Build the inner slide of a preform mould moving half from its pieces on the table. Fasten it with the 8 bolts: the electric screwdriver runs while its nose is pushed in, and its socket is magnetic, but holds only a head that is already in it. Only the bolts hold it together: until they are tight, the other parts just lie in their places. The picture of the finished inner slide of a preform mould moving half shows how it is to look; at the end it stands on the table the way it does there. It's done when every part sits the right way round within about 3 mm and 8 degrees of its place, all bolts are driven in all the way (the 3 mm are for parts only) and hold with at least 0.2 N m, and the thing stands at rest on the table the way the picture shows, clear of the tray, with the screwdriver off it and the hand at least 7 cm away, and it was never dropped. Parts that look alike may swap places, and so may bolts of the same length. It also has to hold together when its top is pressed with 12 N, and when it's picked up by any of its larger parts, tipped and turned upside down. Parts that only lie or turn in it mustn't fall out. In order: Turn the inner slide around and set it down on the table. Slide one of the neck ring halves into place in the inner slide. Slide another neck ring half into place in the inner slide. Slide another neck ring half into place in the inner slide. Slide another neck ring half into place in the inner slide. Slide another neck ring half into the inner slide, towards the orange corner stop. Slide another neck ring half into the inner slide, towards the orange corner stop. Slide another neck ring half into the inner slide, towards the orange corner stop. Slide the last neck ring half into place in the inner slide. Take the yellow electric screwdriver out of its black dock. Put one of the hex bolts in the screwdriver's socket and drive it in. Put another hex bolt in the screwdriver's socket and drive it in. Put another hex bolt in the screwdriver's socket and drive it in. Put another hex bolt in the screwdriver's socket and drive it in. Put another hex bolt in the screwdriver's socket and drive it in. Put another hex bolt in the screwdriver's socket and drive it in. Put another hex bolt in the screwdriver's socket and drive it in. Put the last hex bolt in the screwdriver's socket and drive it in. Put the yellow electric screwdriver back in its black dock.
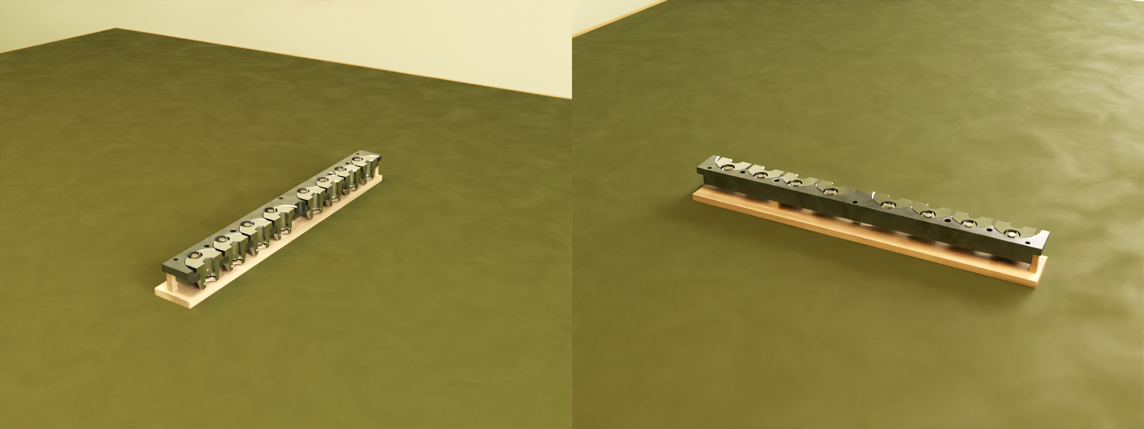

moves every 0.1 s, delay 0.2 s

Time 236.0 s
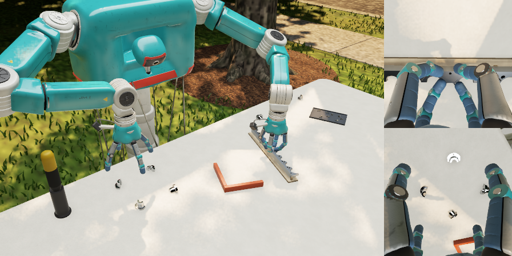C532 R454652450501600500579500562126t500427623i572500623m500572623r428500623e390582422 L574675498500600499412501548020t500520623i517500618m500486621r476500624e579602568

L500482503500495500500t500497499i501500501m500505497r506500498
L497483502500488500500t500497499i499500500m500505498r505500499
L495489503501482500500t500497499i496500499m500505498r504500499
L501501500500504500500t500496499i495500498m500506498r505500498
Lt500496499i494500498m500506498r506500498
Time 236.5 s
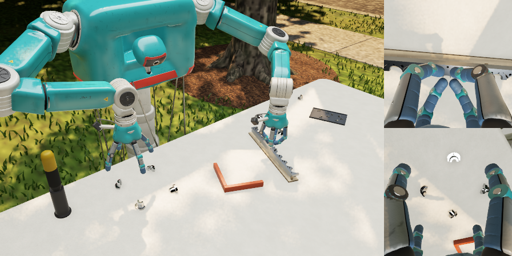C532 R454651450501600500579500562126t500427623i572500623m500572623r428500623e390582422 L573669499500600500406500533007t500512620i515500620m500492619r489500619e580600569

Lt500495498i494500497m500506497r506500497
Lt500495498i493500497m500507496r508500496
Lt500495498i493500497m500508496r509500496
Lt500495498i493500497m500509495r510500495
Lt500495498i493500497m500510495
L500492500t500499499i497500498m500505497r506500496
L500485500t500505502i503500502m500495502r497500501
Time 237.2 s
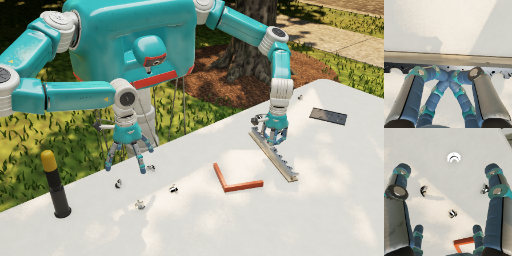C532 R454651451501600500579500562126t500427623i572500623m500572623r428500623e390582422 L574670499500600499410500543000t500507619i509500618m500495618r492500619e580600569

L499480500t500519504i517500505m500479505r482500504
L498478501t500512504i512500505m500484505r487500504
L499481501t500515502i515500503m500482503r484500503
L500487501t500516500i517500501m500482501r483500501
Lt500522500i523500500m500477500r477500500
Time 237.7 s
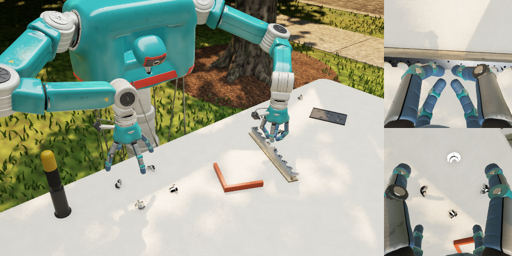C532 R454651451501600500579500562126t500427623i572500623m500572623r428500623e390582422 L574662499500600499410501543026t500521623i520500622m500481623r480500622e581595570

L499497500t500519500m500480500r481500500
Li513500500r487500500
hold
L500498501t500501500
hold
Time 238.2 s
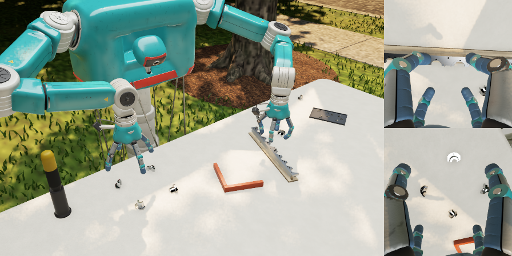C532 R454651451501600500579500562126t500427623i572500623m500572623r428500623e390582422 L574660499500600499410500543075t500545623i544500623m500456623r456500623e582595570

hold
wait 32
L501504501500502500500
L502509501500504500500
L502510501500504500500
L502507501500503500500
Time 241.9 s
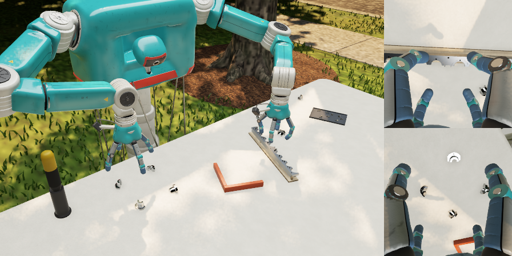C532 R454651451501600500579500562126t500427623i572500623m500572623r428500623e390582422 L574662499500600499411500545076t500545623i545500623m500456623r456500623e581596570

L501503501
L500500501
hold
hold
hold
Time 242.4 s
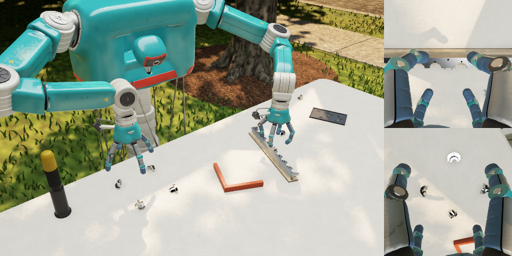C532 R454652451501600500579500562126t500427623i572500623m500572623r428500623e390582422 L575665499500600500412500548076t500545623i545500623m500456623r456500623e581597570

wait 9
Lt500498500i498500500m500502500r502500500
L500503501t500496500i494500500m500506500r506500500
L500511501t500487498i482500497m500518497r518500497
L499516501t500480496i472500493m500528493r528500493
L500517501t500474492i465500487m500535487r535500487
L499516501t500502501i505500502m500495502r495500502
L499514501t500508503i513500505m500487505r487500505
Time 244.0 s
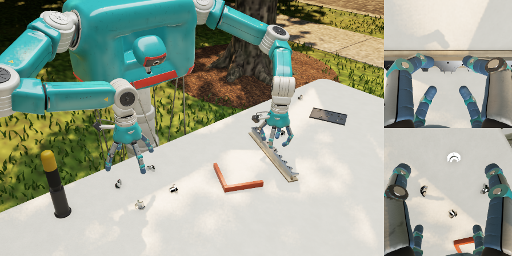C532 R454652451501600500579500562126t500427623i572500623m500572623r428500623e390582422 L575672499500600500412500548032t500525620i520500618m500480618r480500618e580600569

L499510500t500514505i520500507m500480507r479500507
L500509501i515500505
L500510501i518500506m500495501
Lt500499500i513500507m500500501r501500500
Lt500495500i507500507m500504500r504500500
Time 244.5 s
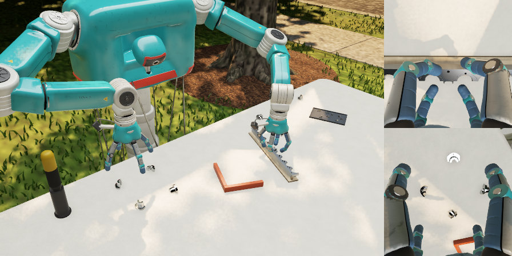C532 R454651451501600499579500562126t500427623i572500623m500572623r428500623e390582422 L575675499500600498412501548054t500534623i520500617m500467623r466500623e579602569

L501508502502499500500i506500507m500505500
Lt500495500i506500507m500505500r504500500
Lt500495500i506500507m500505500r504500500
Lt500495500i506500507m500505500r504500500
Lt500495500m500505500r504500500
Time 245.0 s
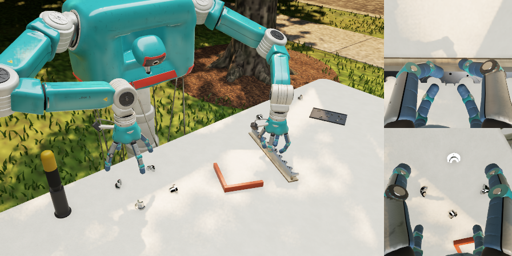C532 R454652451501600500579500562126t500427623i572500623m500572623r428500623e390582422 L575675498500600498412501548044t500528623i517500616m500471623r470500623e579602568

L502508505t500495500i506500506m500505500r504500500
Lt500495500i506500506m500505500r504500500
Lt500495500i506500506m500505500r504500500
Lt500501500m500505500r504500500
Lt500501500m500505500r505500500
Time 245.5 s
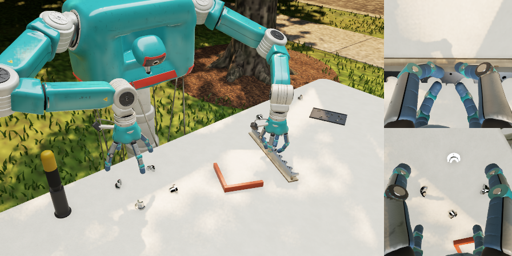C532 R454651451501600500579500562126t500427623i572500623m500572623r428500623e390582422 L575675498500600498412501548030t500522623i516500617m500478623r474500623e579602568

Li505500506m500505500
Li508500506m500501500r501500500
Lt500492497i500500503m500511495r511500496
Lt500483492i488500496m500523486r524500488
Lt500475486i478500489m500534476r535500478
L502507505i479500489
L501501505i487500492
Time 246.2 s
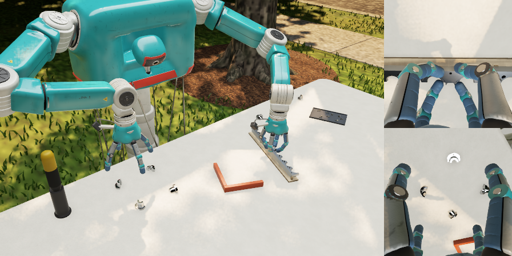C532 R454651451501600500579500562126t500427623i572500623m500572623r428500623e390582422 L575675498500600498412501548026t500521623i512500617m500481623r475500623e579602568

L501495504i497500499
L500486503i502500503
L499480502500496500500t500480489i501500503m500529480r528500482
L495479501499488500500t500483490i500500501
L493487502500482500500t500490494r529500480
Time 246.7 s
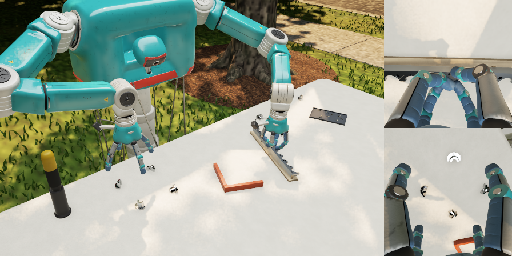C532 R454652450500600500579500562126t500427623i572500623m500572623r428500623e390582422 L575673499500600500412500547008t500509617i497500610m500487621r482500621e580600569

L500499500500501500500t500490494i501500504m500519485r520500486
L503502499i501500505m500519486
Lt500489494r520500486
Li501500504m500520484r521500485
Lt500488493i500500504m500521484r522500485
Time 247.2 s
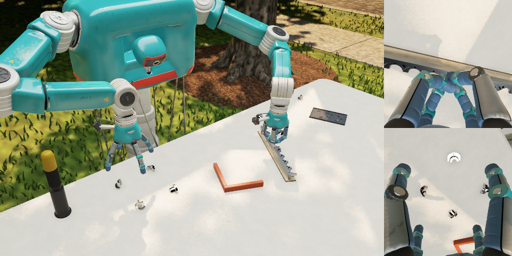C532 R454651450501600500579500562126t500427623i572500623m500572623r428500623e390582422 L575670499500600499409501541000t500506617i494500606m500497617r491500618e580599569

Lt500488492i500500503r523500484
Lt500487492i499500503m500521483
L500493501t500490493i502500504m500518486r520500486
L499486501t500498499i510500510m500506496r510500495
L499481500t500514504i527500515m500484504r490500502
L500478500t500519505i533500516m500475505r480500504
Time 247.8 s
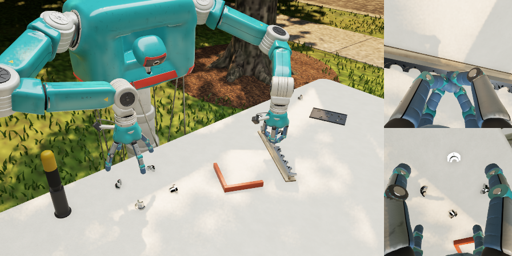C532 R454651451501600500579500562126t500427623i572500623m500572623r428500623e390582422 L574667499500600499409501541000t500506618i494500608m500497618r491500620e581598570

L501480500t500516504i528500514m500481504r487500503
L500486501t500517502i524500506m500481502r483500502
L500492501t500519500i522500501m500481500r482500500
Lt500520500i522500500m500479500r479500500
Lr484500500
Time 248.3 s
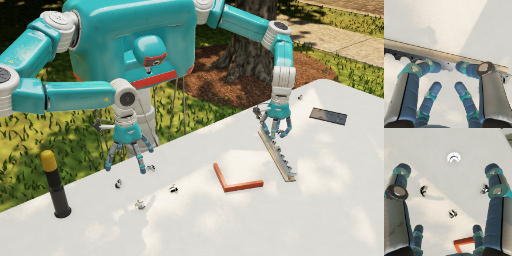C532 R454651451501600500579500562126t500427623i572500623m500572623r428500623e390582422 L575660499500600499409501541046t500531623i529500623m500471623r471500623e582594570

hold
Li504500500
hold
hold
hold
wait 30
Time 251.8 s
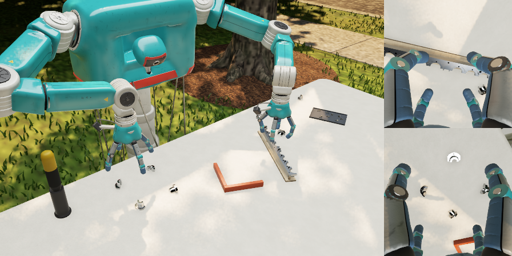C532 R454652451501600500579500562126t500427623i572500623m500572623r428500623e390582422 L575660499500600499409501541075t500544623i545500623m500455623r455500623e582594570

hold
L501501501500503500500
L505505502500508500500
L507508503500512500500
L508509503500513500500
L506507503500511500500
L504505502501508500500
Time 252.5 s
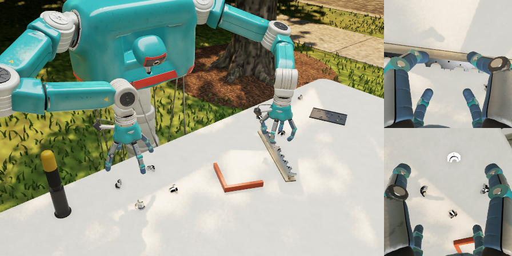C532 R454652451501600500579500562126t500427623i572500623m500572623r428500623e390582422 L578663500500600499416500554075t500544623i545500623m500455623r455500623e582595571

L502502502501505500500
hold
hold
hold
hold
hold
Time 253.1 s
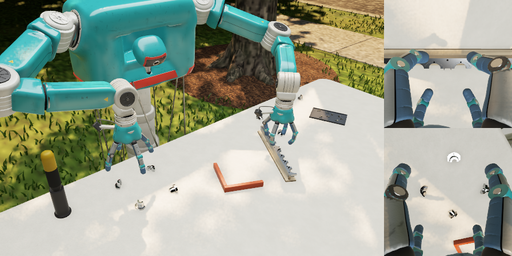C532 R454652451501600500579500562126t500427623i572500623m500572623r428500623e390582422 L579665500500600500421500561075t500544623i545500623m500455623r455500623e582595570

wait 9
L500502500t500497500i496500500m500504500r504500500
L500509500t500489498i484500497m500516497r516500497
L500514500t500482496i474500494m500526494r526500494
L500516500t500473492i464500487m500536487r536500487
L499516500t500482496i477500493m500523493r523500493
L499514500t500508504i513500505m500487505r487500505
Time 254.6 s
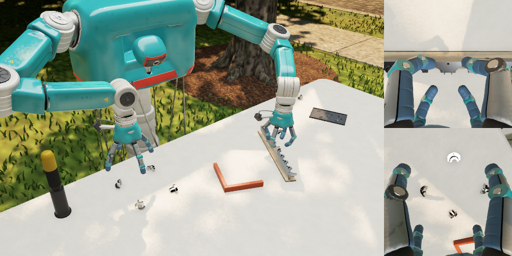C532 R454652451501600500579500562126t500427623i572500623m500572623r428500623e390582422 L579672500500600500421500561026t500522618i517500616m500483616r483500616e581598569

L499512501i522500509m500478509
L499509502m500479507r479500507
L498511503500500500500t500515504i515500504
L497512503t500517505i516500504
Lt500504504i503500504m500505500r505500500
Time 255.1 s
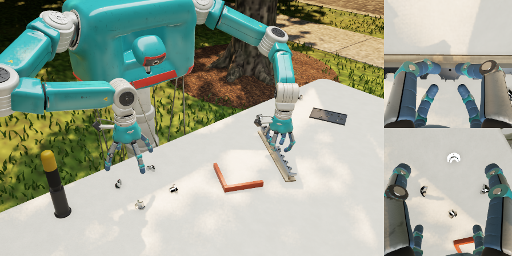C532 R454651451501600499579500562126t500427623i572500623m500572623r428500623e390582422 L579674499500600499421501561044t500523619i523500620m500466623r466500623e580600569

Lt500503504m500505500r505500500
hold
L497512504t500502503i500500503m500505500r505500500
Lt500501503i500500503m500505500r505500500
Lt500497501m500505500r505500500
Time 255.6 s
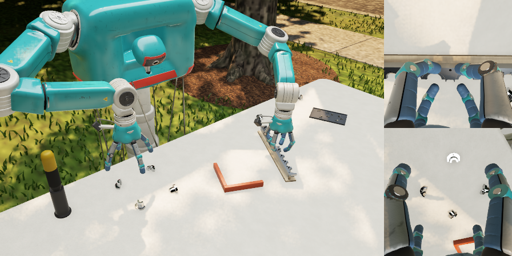C532 R454652451501600500579500562126t500427623i572500623m500572623r428500623e390582422 L579675499500600498421501561041t500526622i520500619m500471623r471500623e580600569

Lt500496500i503500504m500505500r505500500
Lt500495500m500505500r500500499
L500508507t500499500i503500504m500505500
Lm500505500
Lm500505500
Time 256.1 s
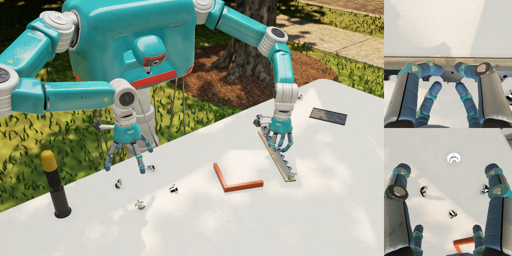C532 R454652451501600500579500562126t500427623i572500623m500572623r428500623e390582422 L579675499500600498421501561031t500522624i519500619m500478623r474500623e580600569

Lm500505500r499500500
Li508500504m500505500
Lm500505500
Lm500505500r499500501
Lm500505500
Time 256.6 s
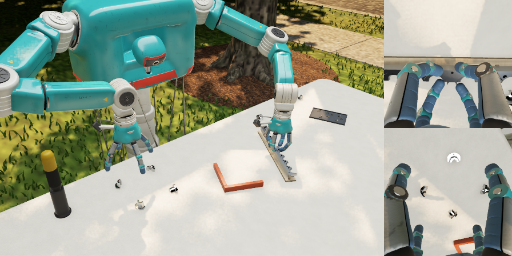C532 R454651451501600500579500562126t500427623i572500623m500572623r428500623e390582422 L579675499500600498421501561025t500523623i519500619m500485623r473500622e580600569

Li508500505m500505500
L500508506m500506500
Lt500491497i498500502m500511494r511500496
Lt500482492i486500496m500523484r524500489
Lt500477487i479500490m500530476r531500483
Lt500484491i486500494m500522484r520500490
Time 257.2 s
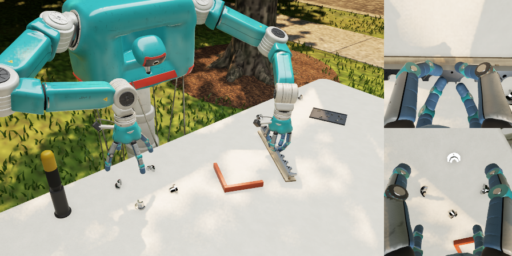C532 R454651451501600500579500562126t500427623i572500623m500572623r428500623e390582422 L579675499500600498421502561019t500521623i519500619m500489624r476500622e580600569

Lt500487493i497500499m500521486r518500492
L500506507t500487494
L501501507t500486493i502500502m500522484r520500490
L501496507t500487494i502500502m500521486r519500492
L502489506t500496497i508500504m500508493r510500496
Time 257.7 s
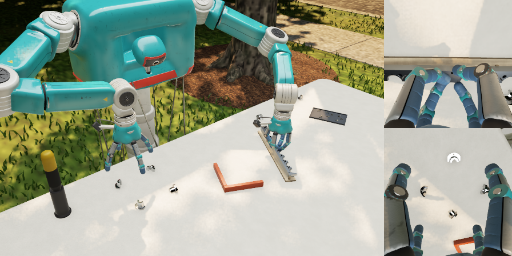C532 R454652450501600500579500562126t500427623i572500623m500572623r428500623e390582422 L578675499500600499421501561014t500518621i506500614m500490623r478500621e580600569

L501481504t500505500i516500507m500492499r501500500
L500475500t500518502i528500508m500474501r487500502
L499479501t500512504i515500505m500479505r489500504
L500485500t500514502i516500502m500478502r485500502
L499492500t500515500i517500500m500481500r483500500
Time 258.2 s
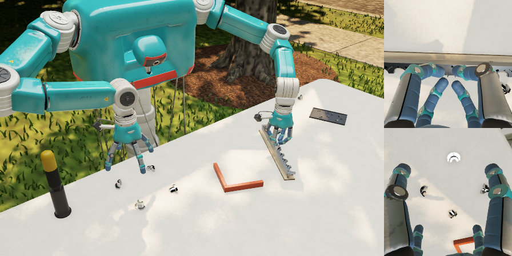C532 R454651451501600500579500562126t500427623i572500623m500572623r428500623e390582422 L579668500500600500421500561033t500526622i524500622m500480622r476500622e582596570

L499496500t500515500i516500500m500483500r484500500
hold
hold
hold
hold
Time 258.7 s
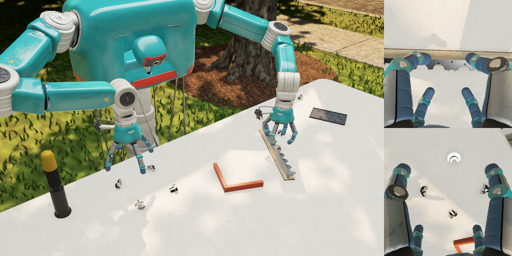C532 R454651450501600500579500562126t500427623i572500623m500572623r428500623e390582422 L579665500500600500421500561073t500544623i543500623m500457623r457500623e582595570

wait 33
Lt500497500i497500500m500503500r503500500
L500503502t500495499i493500499m500507499r507500499
L501510504500501500500t500486498i481500497m500519497r519500497
L501515505500502500500t500479495i471500492m500529492r529500492
L501516504500502500500t500475492i467500488m500533488r533500488
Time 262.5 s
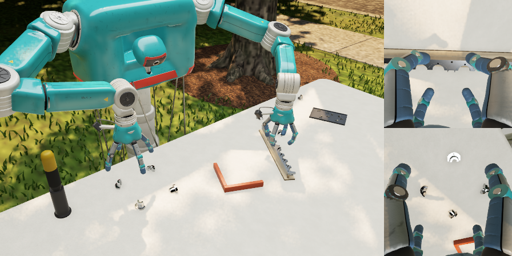C532 R454652451501600500579500562126t500427623i572500623m500572623r428500623e390582422 L579668501500600500421500561063t500539623i538500622m500462622r462500622e582596571

L500515503t500504501i506500502m500494502r494500502
L499514502500501500500t500510504i515500506m500485506r485500506
L500511501t500514506i520500508m500479508r479500508
L500508501t500505502i513500505
L500509502i516500505
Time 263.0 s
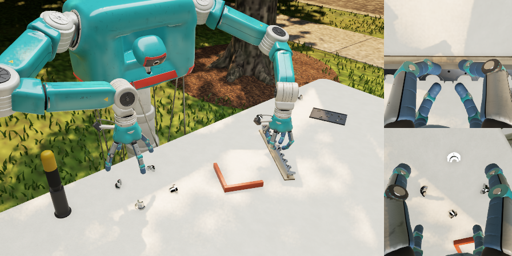C532 R454651451501600500579500562126t500427623i572500623m500572623r428500623e390582422 L579675502500600499423500563050t500533623i522500619m500470623r469500623e580599571

Lt500497500i510500506m500503500r503500500
Lt500494500i505500506m500506500r506500500
hold
Lt500494500i504500506m500506500r506500500
Lt500494500i504500506m500506500r506500500
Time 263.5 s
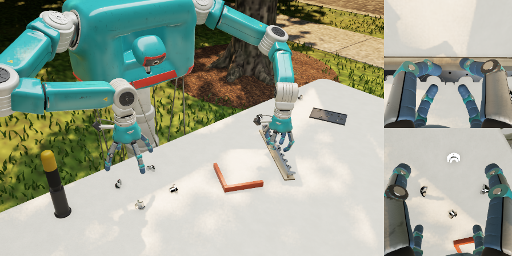C532 R454651451501600500579500562126t500427623i572500623m500572623r428500623e390582422 L579675501500600498423501563046t500529623i520500618m500470623r470500623e580600571

Lt500495500m500506500r506500500
Lt500494500i504500505m500506500r506500500
Lt500495500i504500505m500506500r501500500
Lt500494500m500506500
Lt500500499m500506499
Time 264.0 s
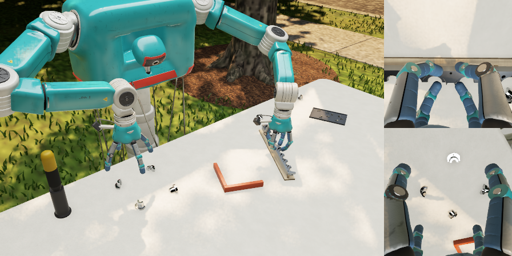C532 R454651451501600500579500562126t500427623i572500623m500572623r428500623e390582422 L579675501500600498423501563031t500522624i519500618m500478624r475500624e580600571

Lt500500499m500506499
Li503500505m500506500
Lm500505500
Li508500505m500505500
hold
